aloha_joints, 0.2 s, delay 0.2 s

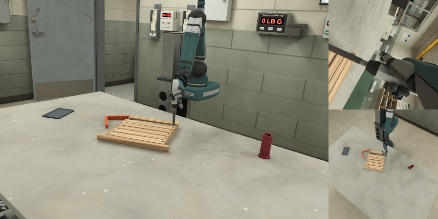R joints 70 24 125 -47 -72, 246 -583 170, -28 -90 -34, 93 -34 12, 0, tips 65 96 79, 22 32 68, 4 34 59. Torso joints 508. Base. Camera 977 -1580 501, -57 77 -29, 79 60 6
[1.218, 0.418, 2.176, -0.826, -1.256, 0.00, 0.065, 0.096, 0.079, 0.022, 0.032, 0.068, 0.004, 0.034, 0.059, 0.508, 0.000, 0.000, 0.000]

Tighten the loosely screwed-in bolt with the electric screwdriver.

[1.216, 0.423, 2.173, -0.825, -1.253, 0.00, 0.064, 0.095, 0.079, 0.022, 0.034, 0.063, 0.005, 0.038, 0.054, 0.508, 0.000, 0.000, 0.000]
